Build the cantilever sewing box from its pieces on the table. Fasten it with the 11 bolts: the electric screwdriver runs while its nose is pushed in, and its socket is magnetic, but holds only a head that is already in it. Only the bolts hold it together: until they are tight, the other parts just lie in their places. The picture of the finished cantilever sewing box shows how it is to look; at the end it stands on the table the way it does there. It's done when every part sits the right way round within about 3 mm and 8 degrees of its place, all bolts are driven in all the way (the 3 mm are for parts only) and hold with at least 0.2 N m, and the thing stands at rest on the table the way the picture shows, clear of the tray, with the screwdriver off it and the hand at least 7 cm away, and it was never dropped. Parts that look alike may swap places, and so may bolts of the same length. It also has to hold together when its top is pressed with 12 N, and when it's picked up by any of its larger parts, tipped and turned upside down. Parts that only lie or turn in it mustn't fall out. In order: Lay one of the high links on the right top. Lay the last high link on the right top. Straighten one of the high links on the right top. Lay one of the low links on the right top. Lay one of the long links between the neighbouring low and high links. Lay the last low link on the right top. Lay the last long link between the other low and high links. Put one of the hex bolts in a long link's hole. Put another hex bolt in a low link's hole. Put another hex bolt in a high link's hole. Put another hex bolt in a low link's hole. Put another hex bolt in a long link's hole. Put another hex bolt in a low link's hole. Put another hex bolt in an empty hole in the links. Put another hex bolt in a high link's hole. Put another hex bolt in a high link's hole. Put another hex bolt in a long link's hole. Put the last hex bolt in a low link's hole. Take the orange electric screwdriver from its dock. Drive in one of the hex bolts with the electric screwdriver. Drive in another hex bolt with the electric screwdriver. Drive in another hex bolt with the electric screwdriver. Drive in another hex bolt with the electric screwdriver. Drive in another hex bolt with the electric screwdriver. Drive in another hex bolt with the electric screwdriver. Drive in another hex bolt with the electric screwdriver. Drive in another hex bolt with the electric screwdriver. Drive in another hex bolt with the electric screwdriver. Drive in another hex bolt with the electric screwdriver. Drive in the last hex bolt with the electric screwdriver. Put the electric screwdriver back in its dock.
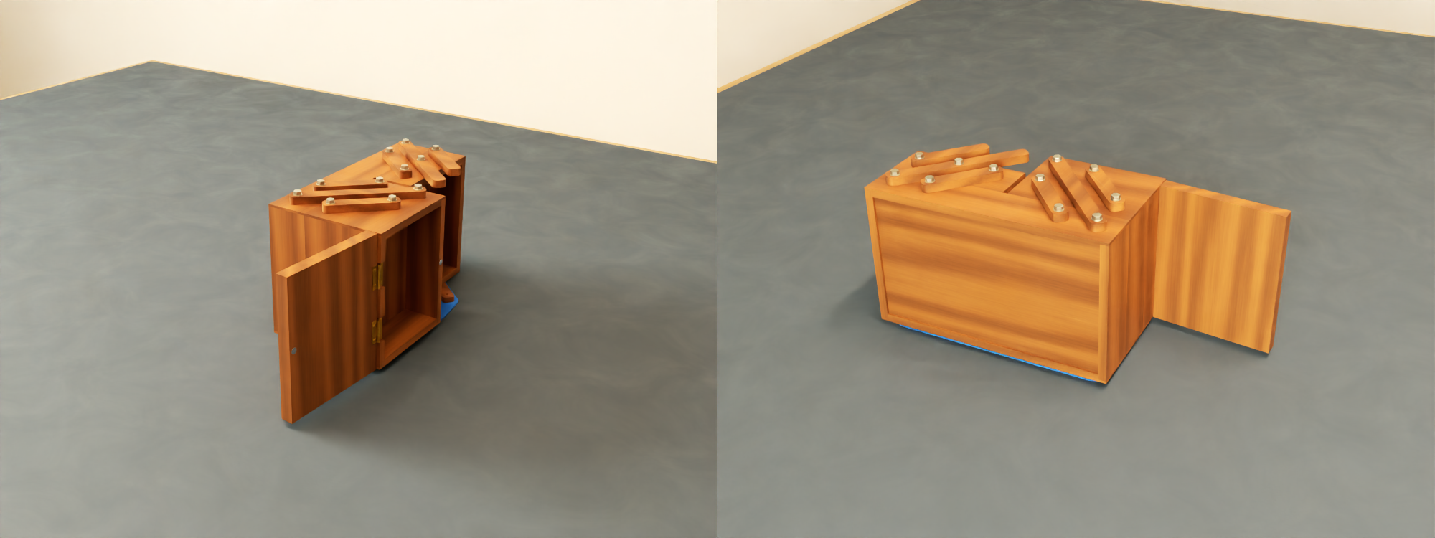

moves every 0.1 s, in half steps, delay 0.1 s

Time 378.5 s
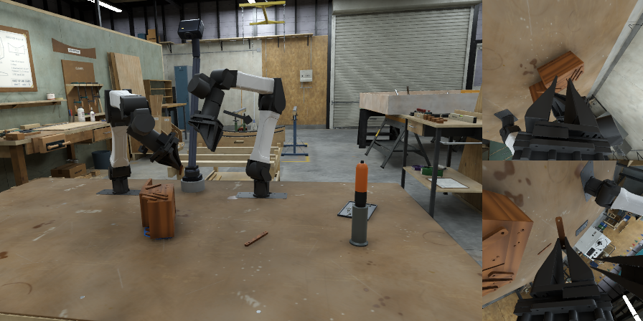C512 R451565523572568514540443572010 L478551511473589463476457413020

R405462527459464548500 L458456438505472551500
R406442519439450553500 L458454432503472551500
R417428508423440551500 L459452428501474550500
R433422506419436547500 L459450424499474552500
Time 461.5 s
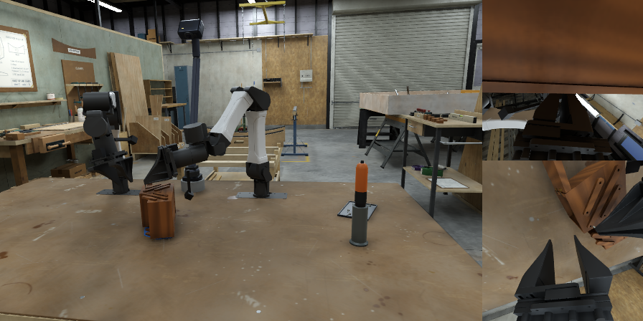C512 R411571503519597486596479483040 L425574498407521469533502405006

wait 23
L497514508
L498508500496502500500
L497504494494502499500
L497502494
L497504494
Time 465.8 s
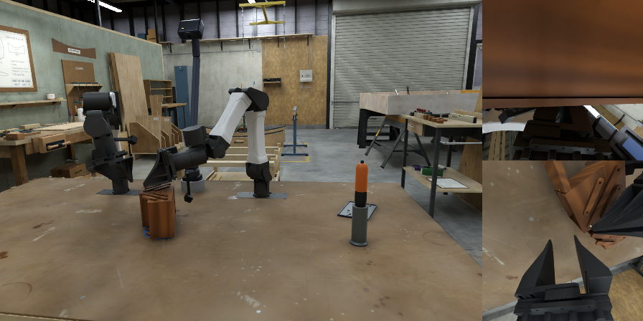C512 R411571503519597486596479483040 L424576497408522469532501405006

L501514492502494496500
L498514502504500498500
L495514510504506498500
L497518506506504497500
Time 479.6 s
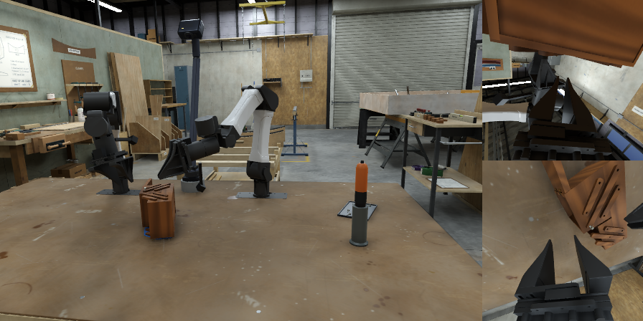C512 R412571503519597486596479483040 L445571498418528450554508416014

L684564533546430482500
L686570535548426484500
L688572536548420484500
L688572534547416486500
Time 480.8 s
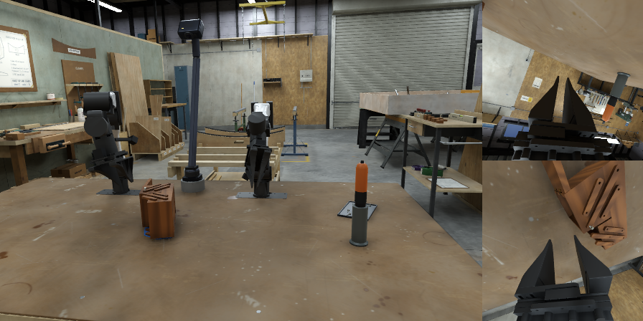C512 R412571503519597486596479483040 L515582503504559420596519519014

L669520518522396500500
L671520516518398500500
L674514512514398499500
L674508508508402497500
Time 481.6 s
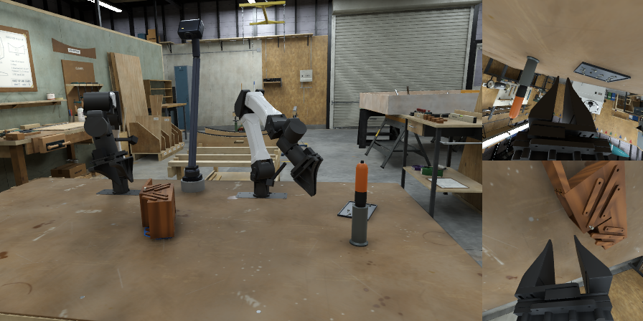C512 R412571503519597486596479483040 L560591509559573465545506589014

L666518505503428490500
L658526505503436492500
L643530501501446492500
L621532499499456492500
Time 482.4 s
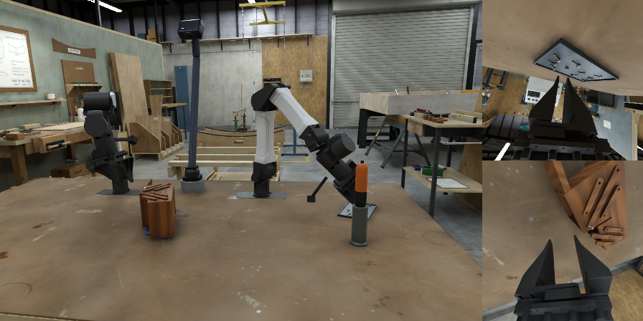C512 R412571503519597486596479483040 L591603513567574499504497600014

L511526509
L507522509500494498500
L505518511500494498500
hold
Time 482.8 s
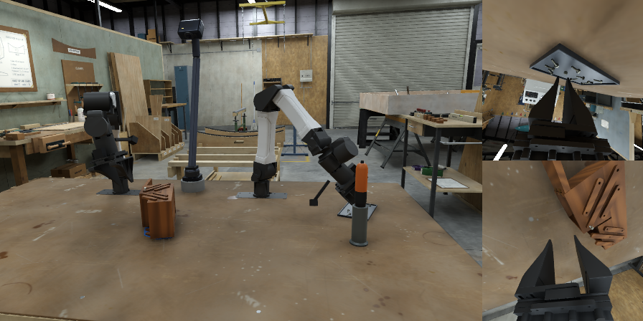C512 R412571503519597486596479483040 L591604513568574500503498600014

L503516512
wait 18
L503512508
L503510508502494498500
L503506506
hold
hold
L503508506
L503510506502494500500
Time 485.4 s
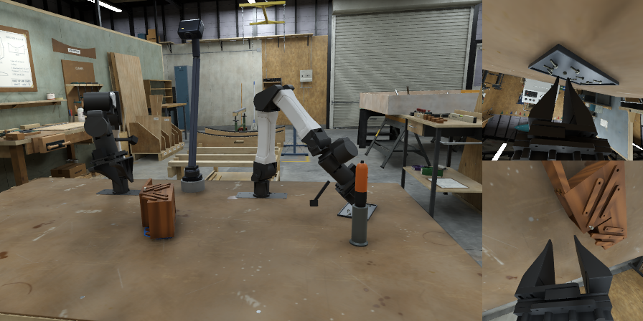C512 R412571503519597486596479483040 L592604513568573501502497600014

L503514506
L501516506504496502500
L500520504
L500518504504498502500
L500516504504498502500
L500516504504498502500
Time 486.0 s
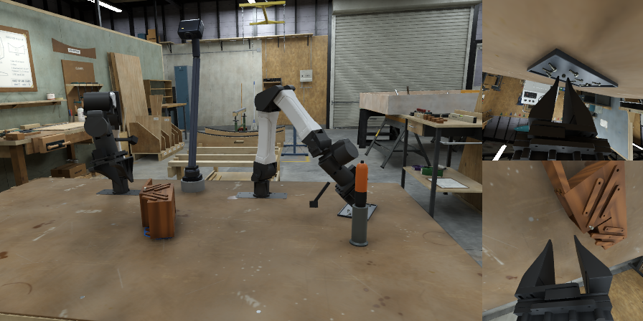C512 R412571503519597486596479483040 L591606513567574501502496600014

L500516504
L500516504504498502500
L500514504
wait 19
L500512504
L500504500500500500500
L500498498500500500486
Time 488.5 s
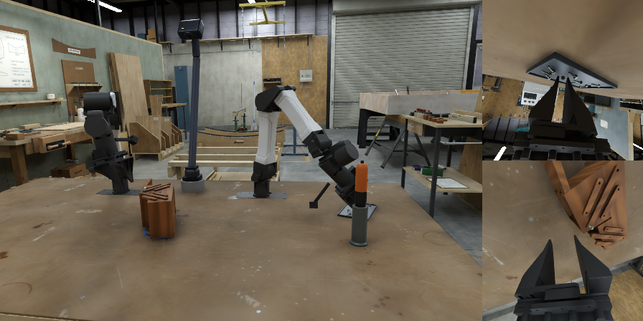C512 R412571503519597486596479483040 L591606513567574502502496600014

L500496498
L500496498498500500500
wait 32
L502492496498500498500
L503482494494500495500
L505474492493500493500
L507468493
L503464492490498495500
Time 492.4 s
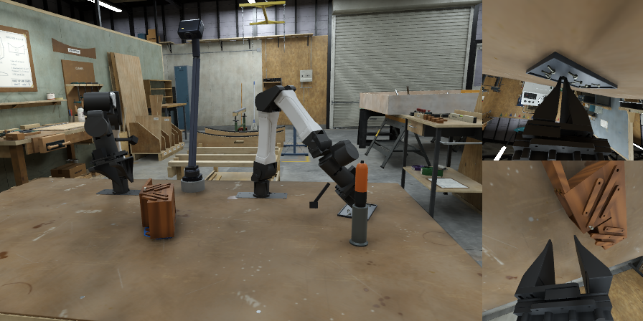C512 R412571503519597486596479483040 L591606513567574501502496600006

L492464495490498501500
L470466499491498509500
L438468502492500519500
L408462499490502525500
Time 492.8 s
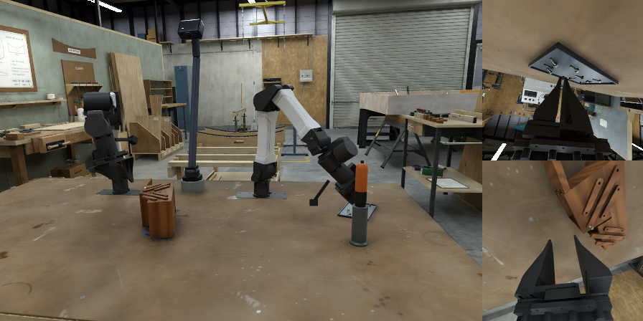C512 R412571503519597486596479483040 L589603513566575500502499600006

L380452495483506529500
L358446491479510532500
L342450493475510536500
L329462500476510542500
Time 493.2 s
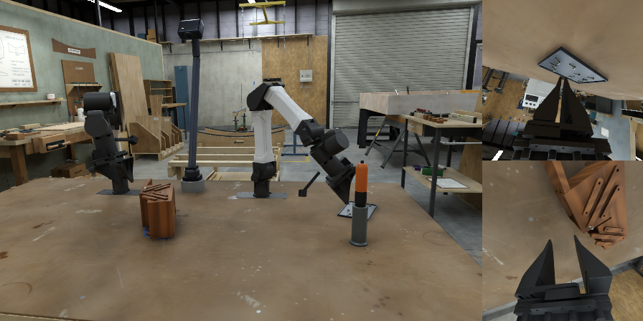C512 R412571503519597486596479483040 L577596511560579491506507600006

L319476507479510548500
L314480509481510552500
L317472501479510556500
L321464497479508558500
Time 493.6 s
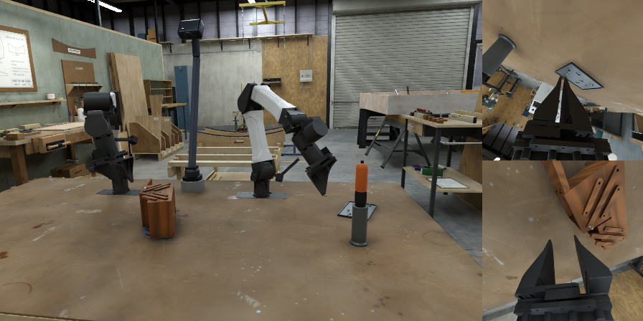C512 R412571503519597486596479483040 L553588508544586474513523596006

L321464497482506561500
L321464497488506563500
L322460495492506566500
L324454492498506568500
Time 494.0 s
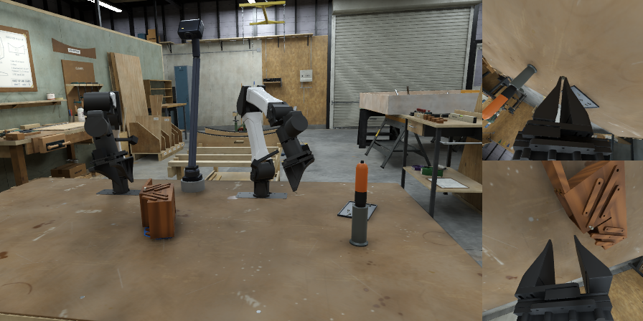C512 R412571503519597486596479483040 L530585507520592465514533593006

L328452488502504568500
L330452488510504567500
L330454488518506568500
L332458490526506565500
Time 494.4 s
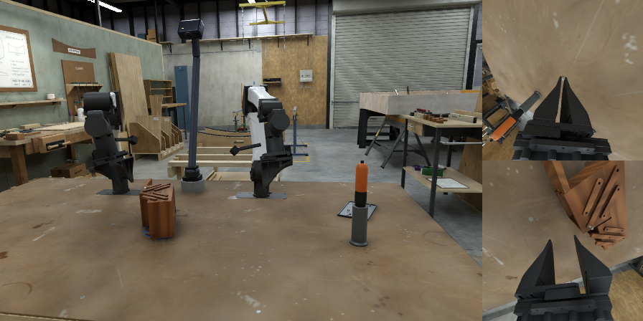C512 R412571503519597486596479483040 L508579505492593465511535593006

L334454493530506563500
L336452495533506557500
L338448497537506554500
L338450497542506548500
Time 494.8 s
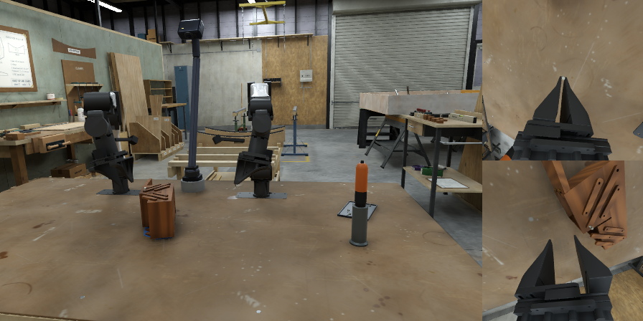C512 R412571503519597486596479483040 L488575504470593477510527596006

L338454497544506544500
L338458497547506538500
L339462499549506533500
L342466497548508527500
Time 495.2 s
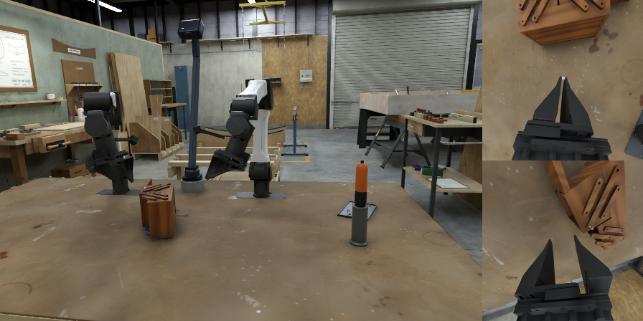C512 R412571503519597486596479483040 L464570503452588497515511598006

L346474496542510522500
L354484492534510519500
L369494488525510516500
L391510488519508514500
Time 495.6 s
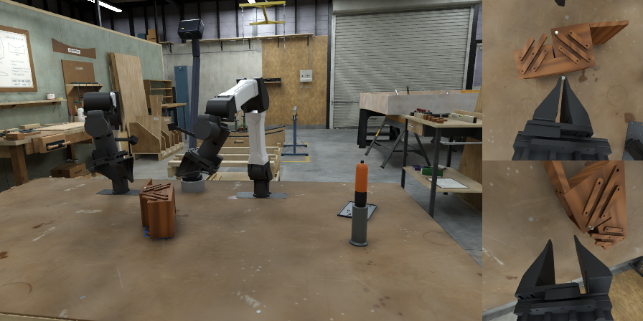C512 R412571503519597486596479483040 L445567501446583512521499598006

L420528493517504508500
L448540497514502505500
L470540499512500503500
L482530498508498503500
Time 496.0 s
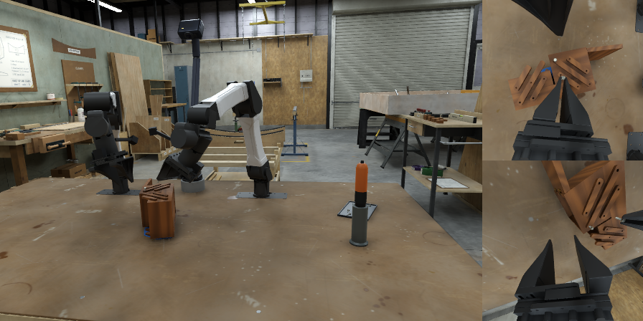C512 R412571503519597486596479483040 L435571501445581520525493597006

L488524501508498503500
L492522503508498501500
hold
hold
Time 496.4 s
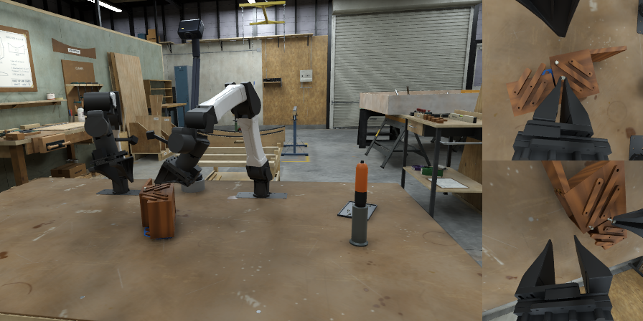C512 R412571503519597486596479483040 L434572500444581520524493597006

L493518505
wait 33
L493514505508500501500
L495510506
L495508506
hold
hold
L495510506510500501500
L497512506
L497518506512500499500
L498522504
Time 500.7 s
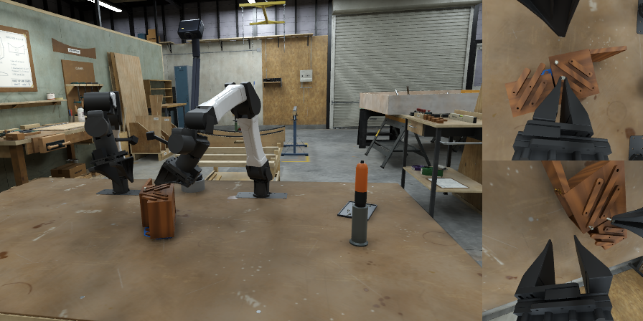C512 R412571503519597486596479483040 L434573500444580521524492597006

L498526502508500497500
L496524500
L494516497504500500500
L496514502506500501500
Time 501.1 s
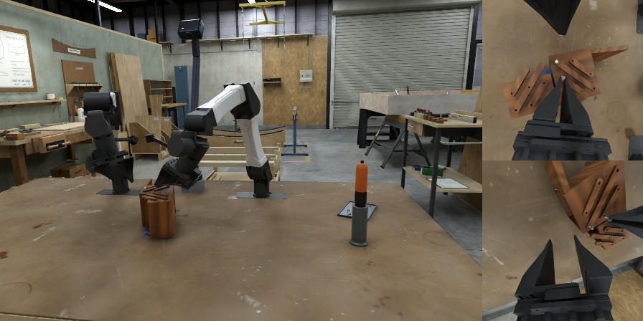C512 R412571503519597486596479483040 L434574500445581522524490597006

L501514510510500497500
L504514516514500495500
hold
L499514510512500499500
L490510497504500504500
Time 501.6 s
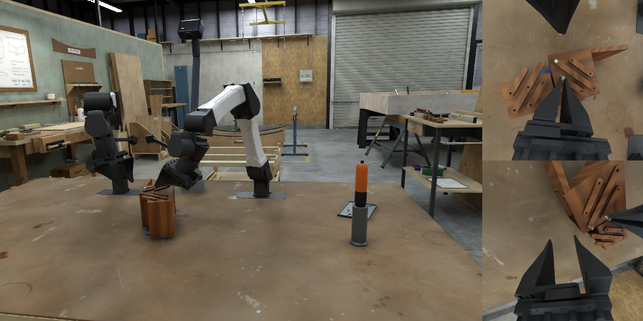C512 R412571503519597486596479483040 L435575501446581523524489596006

L487508489499500506500
L485508487
L490510495502500504500
L499512510512500499500
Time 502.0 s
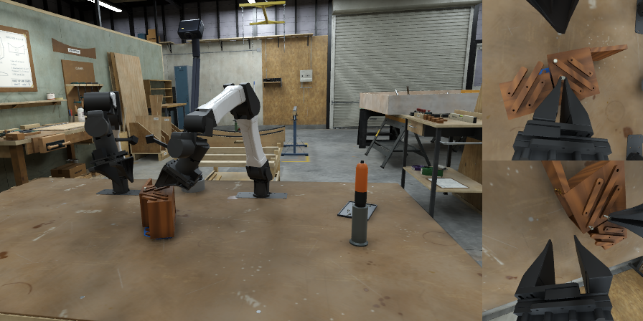C512 R412571503519597486596479483040 L434575501445581523524490596006

L504512516516500496500
L504512518
L501510510512500499500
L492508495504500504500
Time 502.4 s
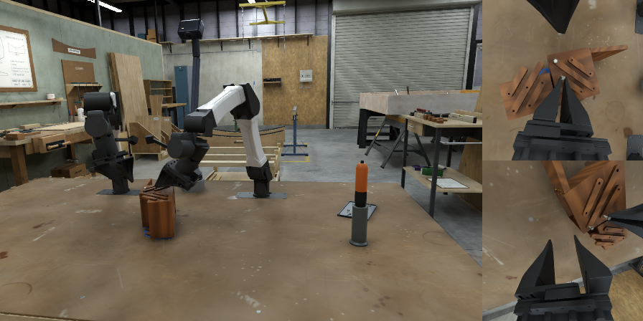C512 R412571503519597486596479483040 L434575501445580523524489596006

L493510493502500504500
L496516498504500500500
L500520502506500497500
hold
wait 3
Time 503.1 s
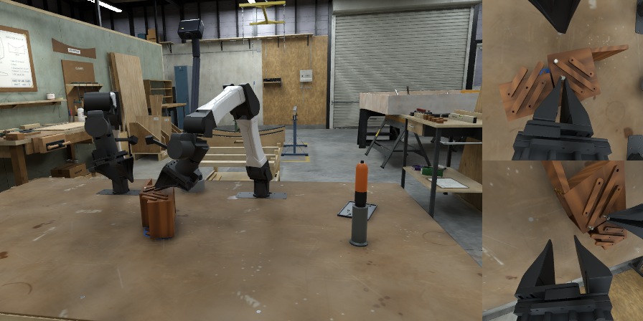C512 R412572503519597486596479483040 L434575501445580523524488596006

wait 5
L500508500502500498500
L502500500500500500515
L502498498500500500508
hold
hold
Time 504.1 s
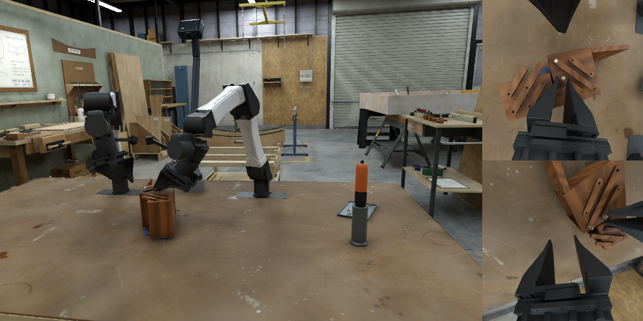C512 R412572503519597486596479483040 L434575500445580523524488596014

L500498500
hold
hold
hold
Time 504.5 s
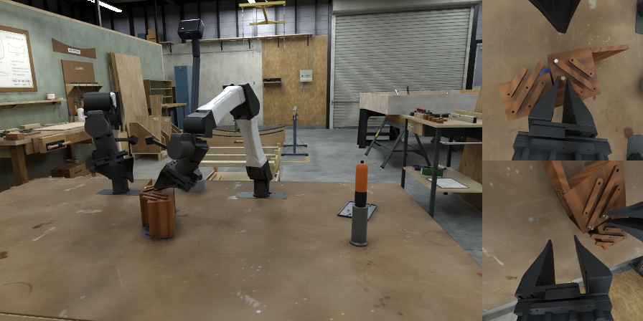C512 R412572503519597486596479483040 L434575500445580523524488596014

hold
hold
hold
hold
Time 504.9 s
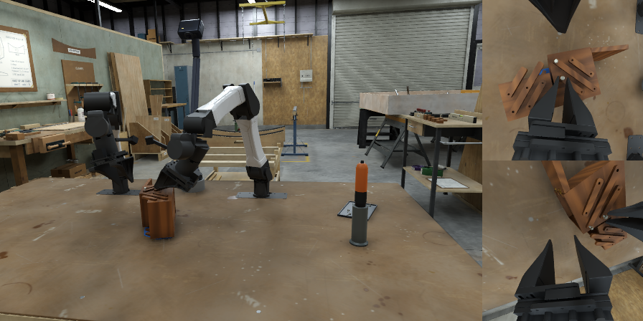C512 R412572503519597486596479483040 L434575500445580523524488596014

hold
hold
hold
hold
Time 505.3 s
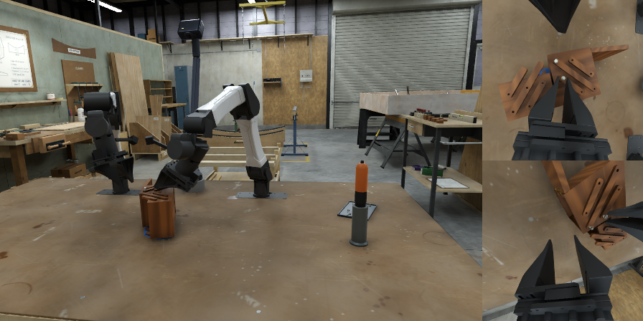C512 R412572503519597486596479483040 L434575500445580523524489596014

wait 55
L502488500496500502500
L502474500493500505500
L502466500491500505500
L502462500489500507500
L510454501489500505500
L520450498488498501500
L538456498488496497500
